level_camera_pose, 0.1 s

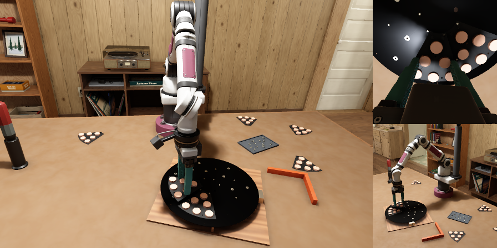R 14 464 531, 0 100 -1, 28 -1 -96, 56. Camera 520, 2 46 89, 100 -4 0
R503616383500600499528499404056

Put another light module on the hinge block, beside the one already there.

R504618382500600499528500404046
